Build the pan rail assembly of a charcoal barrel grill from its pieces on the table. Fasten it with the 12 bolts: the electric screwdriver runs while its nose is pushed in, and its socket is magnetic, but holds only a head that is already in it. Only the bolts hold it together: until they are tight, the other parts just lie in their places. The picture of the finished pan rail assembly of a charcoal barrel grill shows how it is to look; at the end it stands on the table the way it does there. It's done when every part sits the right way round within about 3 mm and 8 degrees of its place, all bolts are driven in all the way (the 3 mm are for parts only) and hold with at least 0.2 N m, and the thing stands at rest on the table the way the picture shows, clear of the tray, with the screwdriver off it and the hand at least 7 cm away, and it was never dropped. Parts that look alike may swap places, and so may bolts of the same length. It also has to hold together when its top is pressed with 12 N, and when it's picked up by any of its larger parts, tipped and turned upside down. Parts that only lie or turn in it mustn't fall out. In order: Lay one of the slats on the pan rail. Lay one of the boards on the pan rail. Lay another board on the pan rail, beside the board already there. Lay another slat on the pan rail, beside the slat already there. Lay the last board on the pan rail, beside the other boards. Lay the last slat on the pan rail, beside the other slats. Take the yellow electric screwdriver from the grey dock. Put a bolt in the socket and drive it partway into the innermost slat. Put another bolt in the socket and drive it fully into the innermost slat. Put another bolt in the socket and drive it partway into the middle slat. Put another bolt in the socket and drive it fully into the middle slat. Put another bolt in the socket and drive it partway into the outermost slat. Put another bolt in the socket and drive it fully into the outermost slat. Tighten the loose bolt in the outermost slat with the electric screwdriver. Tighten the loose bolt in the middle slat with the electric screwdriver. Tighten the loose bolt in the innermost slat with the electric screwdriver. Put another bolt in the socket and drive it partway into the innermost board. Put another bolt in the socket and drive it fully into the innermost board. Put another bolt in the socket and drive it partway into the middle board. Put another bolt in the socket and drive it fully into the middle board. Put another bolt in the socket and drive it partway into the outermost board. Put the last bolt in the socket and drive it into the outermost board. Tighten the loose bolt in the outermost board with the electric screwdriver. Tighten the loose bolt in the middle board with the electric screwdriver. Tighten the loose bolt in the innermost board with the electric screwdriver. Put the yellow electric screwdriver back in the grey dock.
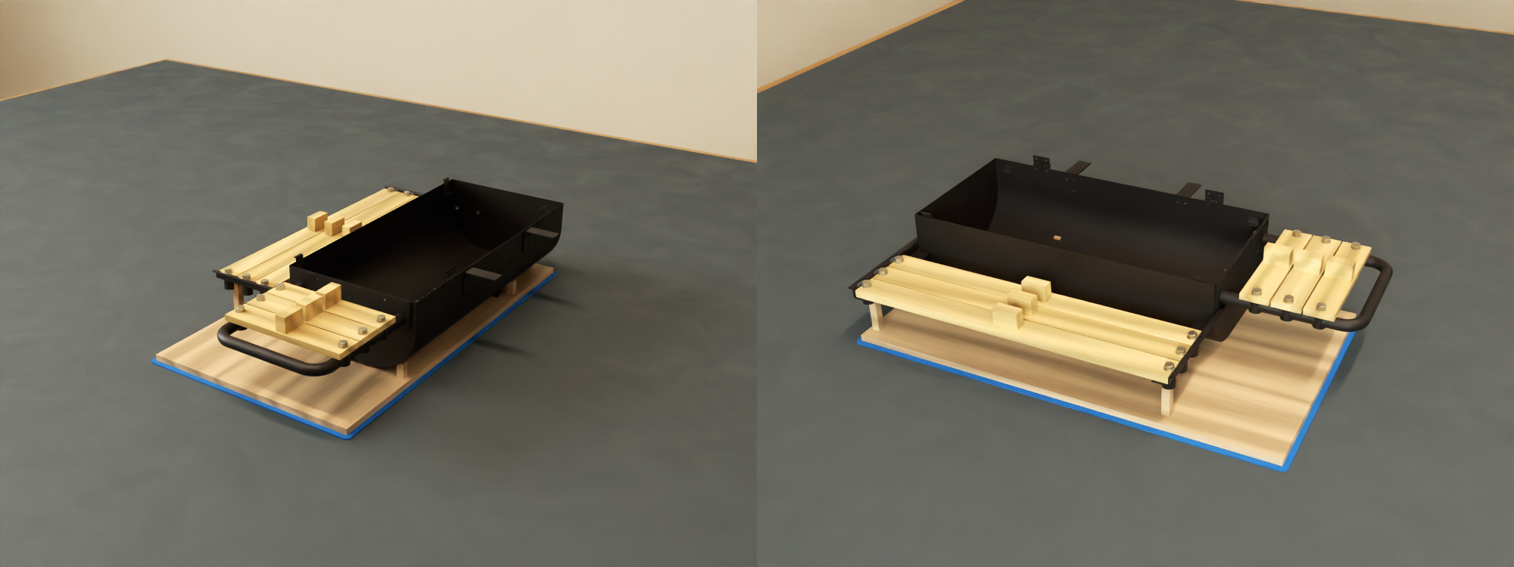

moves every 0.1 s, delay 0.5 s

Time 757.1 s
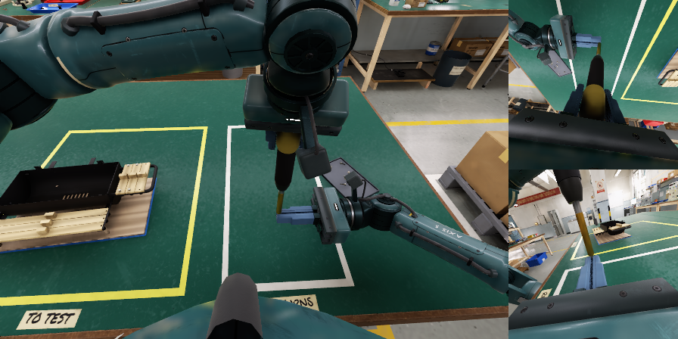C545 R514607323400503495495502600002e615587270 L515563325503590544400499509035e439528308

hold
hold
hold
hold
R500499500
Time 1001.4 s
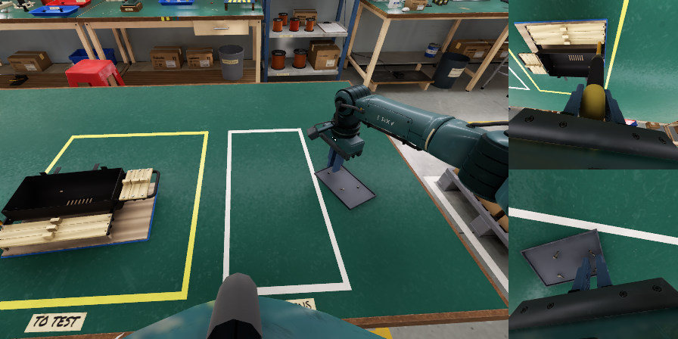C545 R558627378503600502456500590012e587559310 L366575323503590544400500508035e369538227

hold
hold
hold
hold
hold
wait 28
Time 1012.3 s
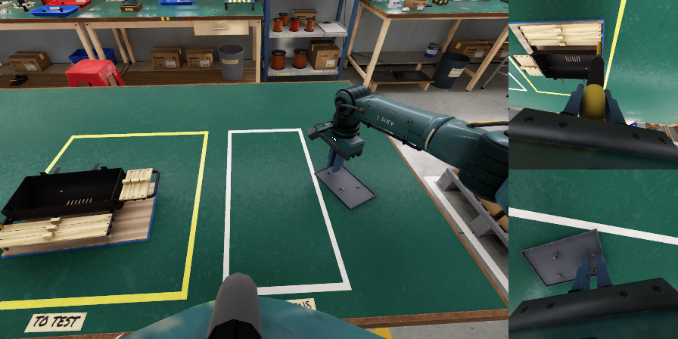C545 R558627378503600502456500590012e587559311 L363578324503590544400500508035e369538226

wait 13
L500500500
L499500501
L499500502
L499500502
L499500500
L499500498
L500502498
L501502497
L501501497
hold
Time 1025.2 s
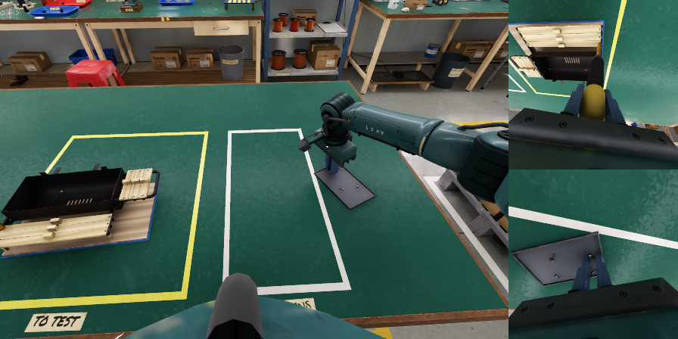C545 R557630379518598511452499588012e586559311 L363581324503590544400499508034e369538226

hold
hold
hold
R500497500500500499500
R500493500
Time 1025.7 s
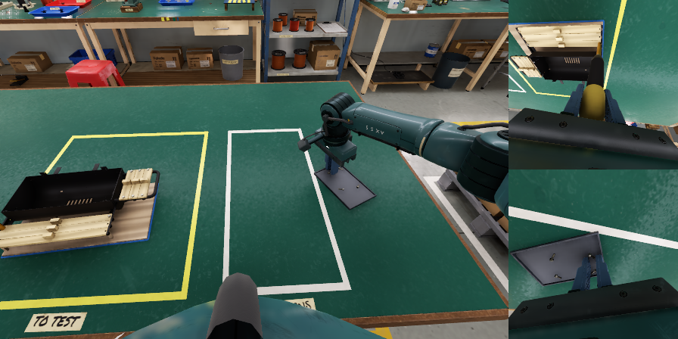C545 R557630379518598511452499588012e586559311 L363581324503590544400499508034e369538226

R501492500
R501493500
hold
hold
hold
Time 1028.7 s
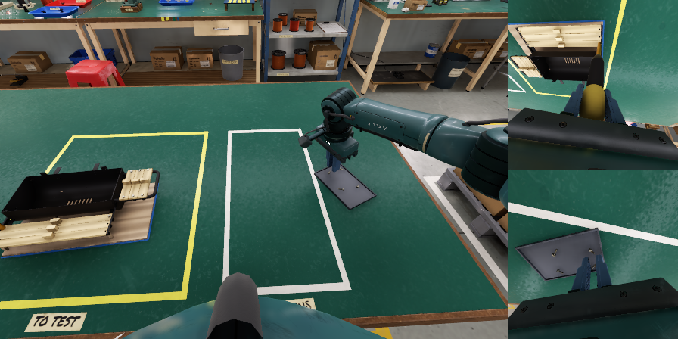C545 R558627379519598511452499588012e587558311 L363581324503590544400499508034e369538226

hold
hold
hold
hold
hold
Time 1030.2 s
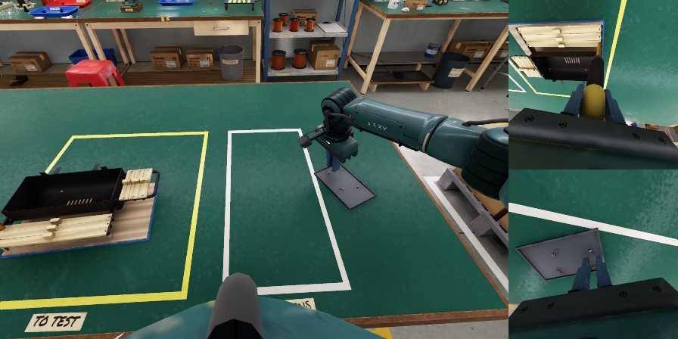C545 R558627379519598511452499588012e587558311 L363581324503590544400499508034e369538226

hold
hold
hold
hold
hold
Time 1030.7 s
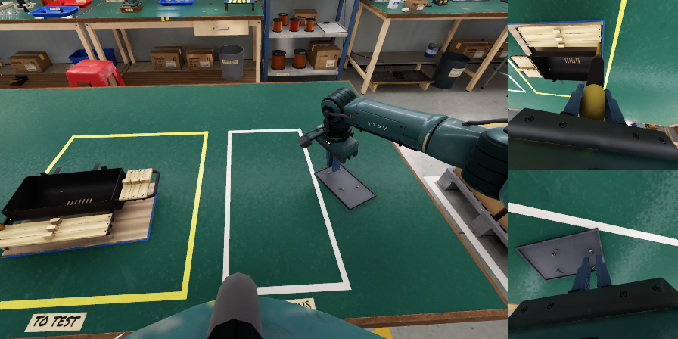C545 R558627379519598511452499588012e587558311 L363581324503590544400499508034e369538226

hold
hold
hold
hold
hold
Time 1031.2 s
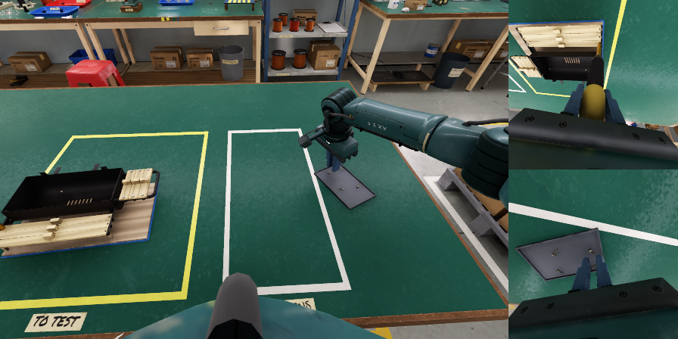C545 R558627379519598511452499588012e587558311 L363581324503590544400499508034e369538226

hold
hold
hold
hold
hold
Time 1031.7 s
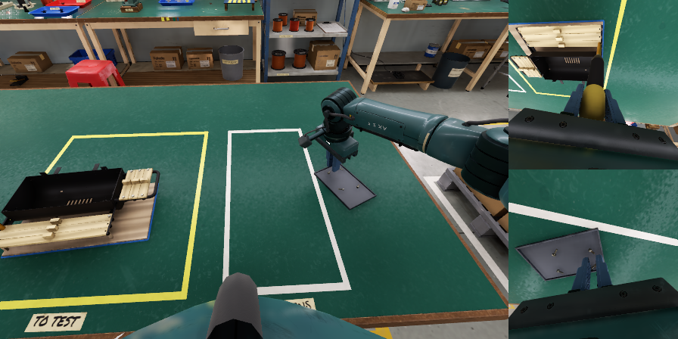C545 R558627379519598511452499588012e587558311 L363581324503590544400499508034e369538226

hold
hold
hold
R500503500
R500505501500499500500
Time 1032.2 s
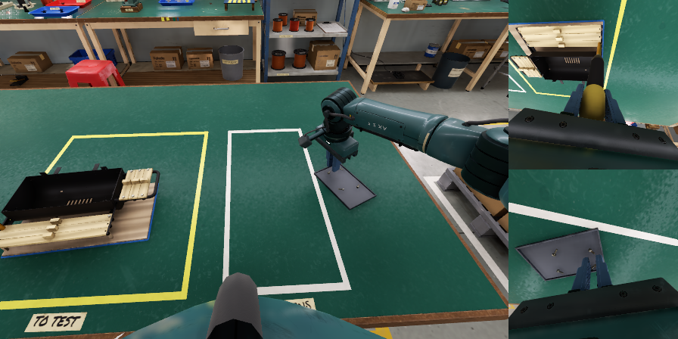C545 R558627379519598511452499588012e587558311 L363581324503590544400499508034e369538226

R500506501
R499505501
R499505500
R499504500
R499503500
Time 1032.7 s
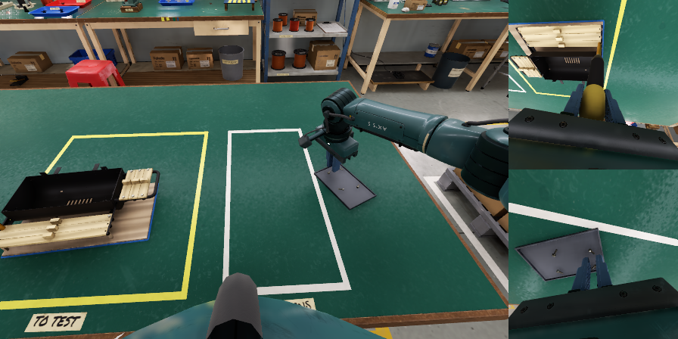C545 R558627378518598511452499588012e587558311 L363581324503590544400499508034e369538226

R499503500
R499504500
R500504501
R500503501
R500500500
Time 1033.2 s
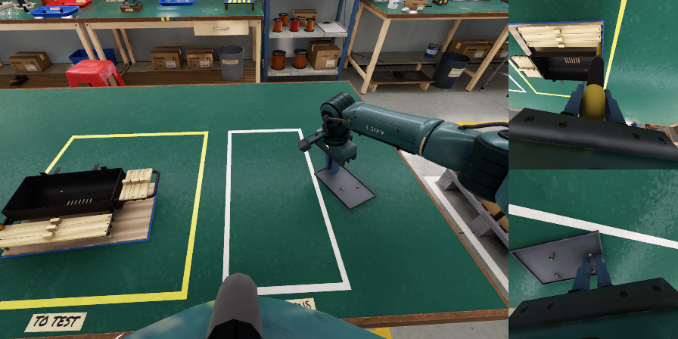C545 R557630379518598511451499587012e586559311 L363581324503590544400499508034e369538226

hold
hold
hold
hold
hold
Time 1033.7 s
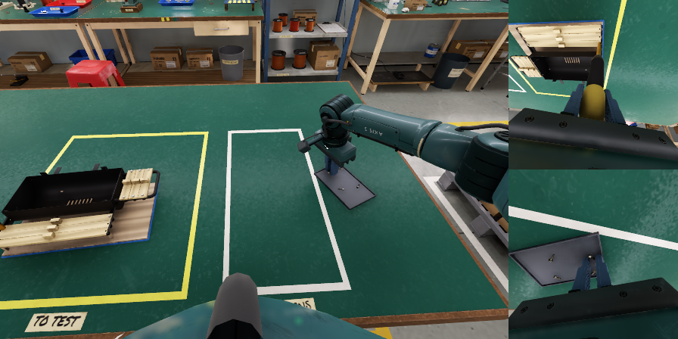C545 R557631379518598511451499587012e586560311 L363581324503590544400499508034e369538227

hold
hold
hold
hold
R499500501500500500488
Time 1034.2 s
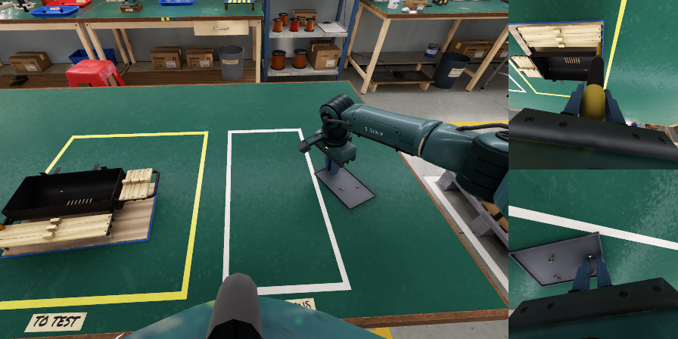C545 R557631379518598511451499587012e586560311 L363581324503590544400499508034e369538226

hold
hold
hold
hold
hold
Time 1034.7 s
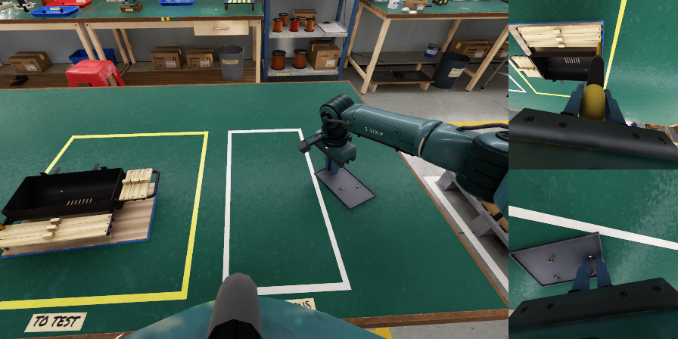C545 R557631379518598511451499587012e586560311 L363581324503590544400499508034e369538226

hold
hold
hold
hold
hold
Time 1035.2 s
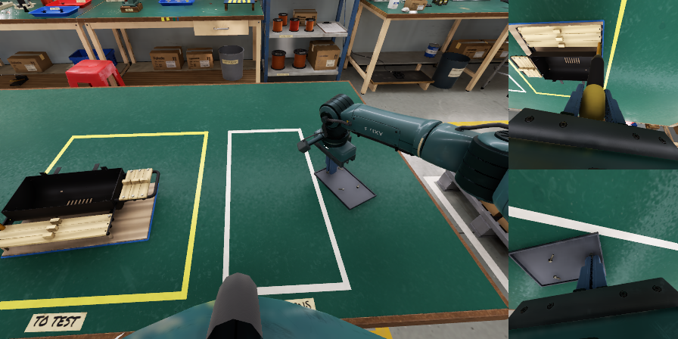C545 R557631379518598511451499587002e586560311 L363581324503590544400499508034e369538226

hold
hold
hold
hold
hold
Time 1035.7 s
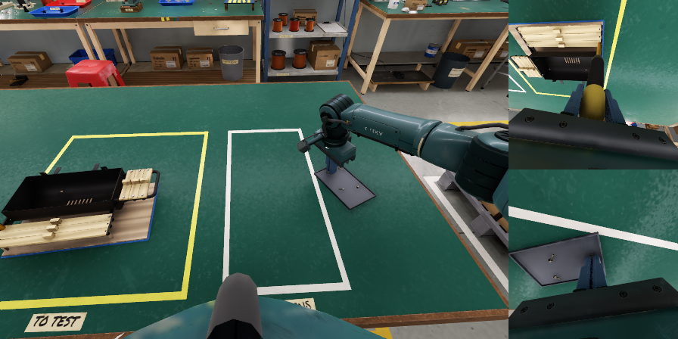C545 R557631379518598511451499587002e586560311 L363581324503590544400499508034e369538226

hold
hold
hold
R500499500 L500499500
R500496500 L500490500
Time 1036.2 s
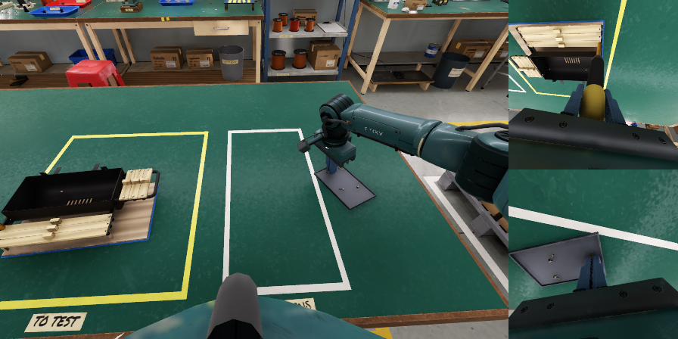C545 R557631379518598511451499587002e586560311 L363581324503590544400499508034e369538226

R500491500 L500480500
R500486500500500501500 L500467500
R498485497500501504500 L506465500
R494487491499502508500 L514471500
R489491484498503513500 L529481500
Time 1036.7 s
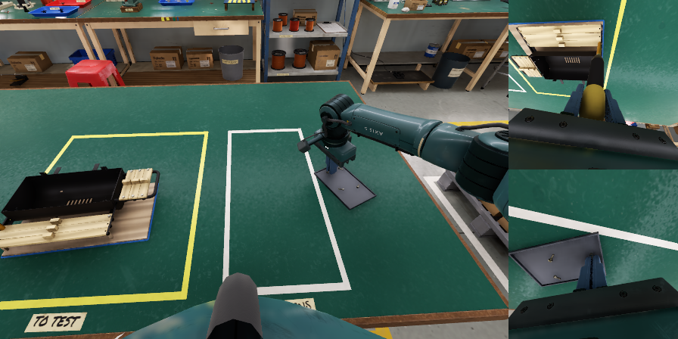C545 R557630379518598511451499587002e586560311 L363580324503590544400499508034e369538226

R486496479498504518500 L543491500
R484499477498505520500 L553497499
R484499476498505521500 L555499498
R483498476498505521500 L555499498
R484497476497505520500 L556499498
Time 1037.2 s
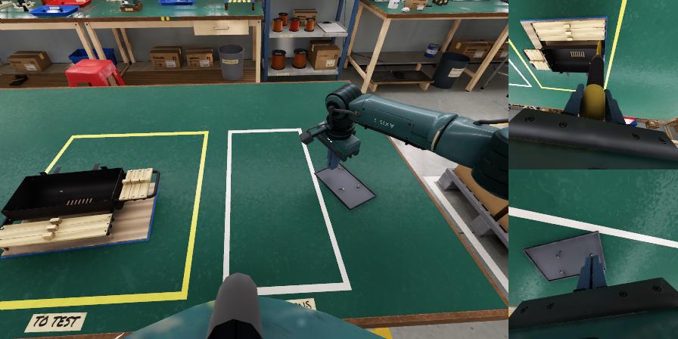C545 R556624376511599510453496588002e590557310 L367566324503590543400499508034e369538229

R484497476496504520500 L557499500
R483498475496504521500 L556498501
R483498475496504521500 L556498501e506506537
R484497476495504520500 L556499501
R485496477495504520500 L556500500
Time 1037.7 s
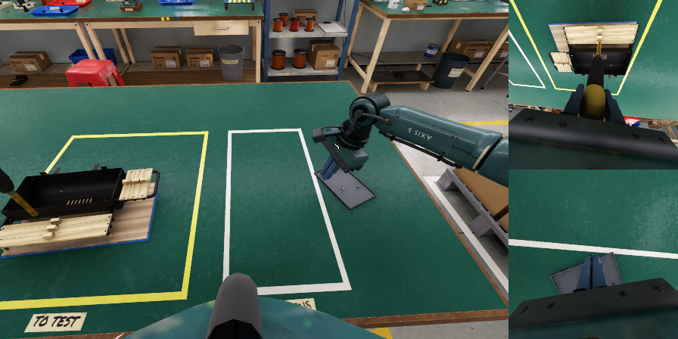C545 R548622364477597507464485592002e604561301 L394565323503590543400499508034e369539233

R485497476494503520500 L554501499e516506546
R485496476494503521500 L554499499
R484496476494503520500 L554499499
R485496476494503520500 L555499501
R485495476494502520500 L555499501e534495547
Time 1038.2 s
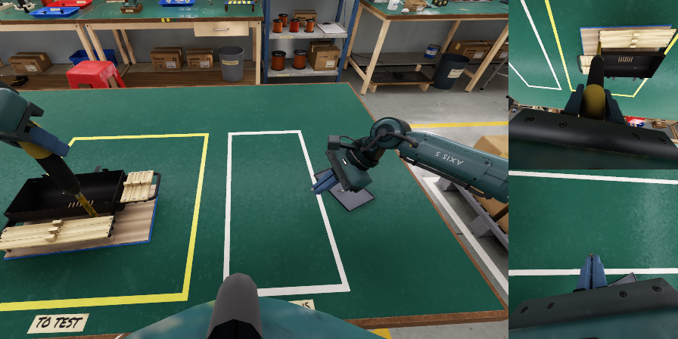C545 R540622352444583502478482596002e613566291 L424567324503590543400499508034e371545251

R486495476493501520500 L554499500500501499500e534484541
R486495476493501520500e502517484 L554499499e535476535
R486495476493501519500 L554498498e540476534
R488495479493501518500e497513485 L555497498e545479533
R489498482494500515500 L556500498e548478528
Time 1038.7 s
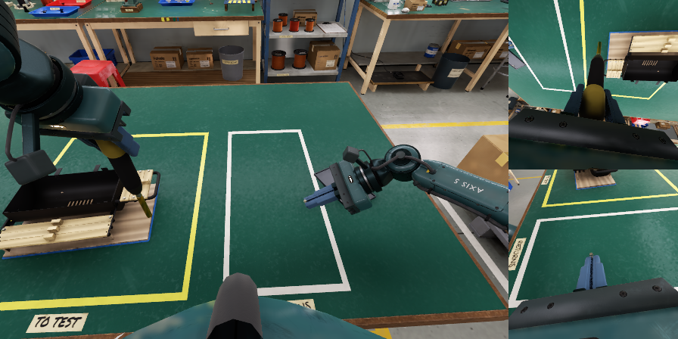C545 R532619339418558499489487599002e619572281 L452566325503590543400499508034e383547276

R490498485495500513500 L556500500
R490495489497500509500 L555496500e552485520
R489499492498500506500 L552499499
R488499496 L550500500
R488498499 L548501499
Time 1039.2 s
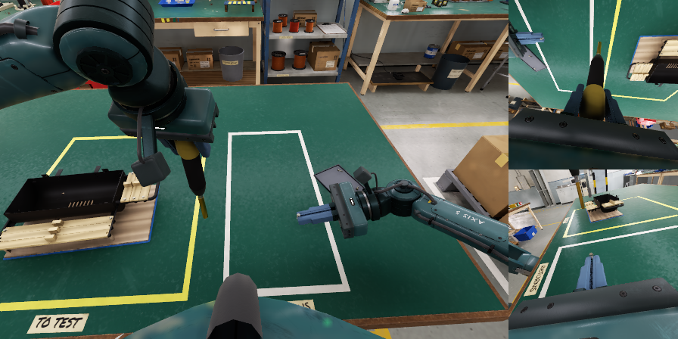C545 R526616328404528495494497600002e619579272 L480566324503590543400499508034e403536296

R490499499 L535506499
R492499499 L517512499
R495500499 L504512500
R497500500
hold
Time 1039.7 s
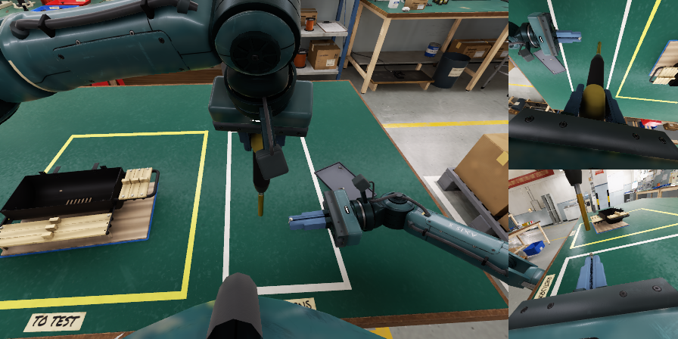C545 R521613323401515494494501600002e618584269 L508564325503590543400499508034e430528307

hold
hold
hold
hold
hold
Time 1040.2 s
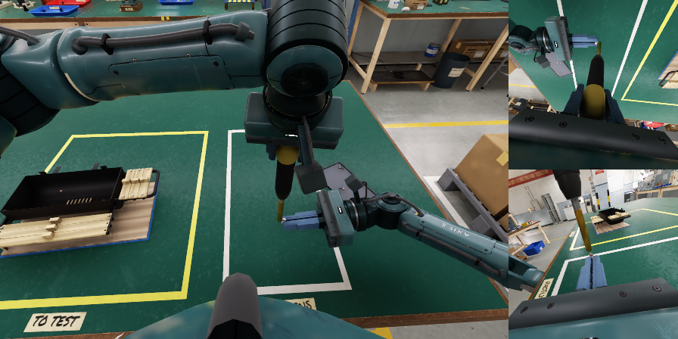C545 R518613323401515494494501600002e616585270 L515569325503590543400500508034e439530308

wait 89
R499500499
R497500498
R496500498
R495500498499501500500
R496499499
R497499499
R498498499
R499497499
R500496500
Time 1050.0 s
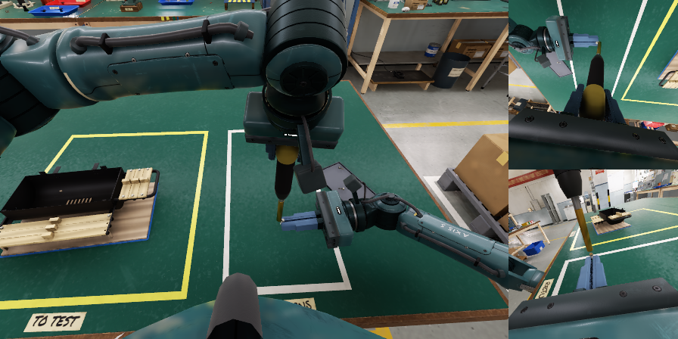C545 R517613323401516494494501600002e616585270 L515568325503590543400500509034e438530308

R500496500
R500500500
hold
hold
L500499500
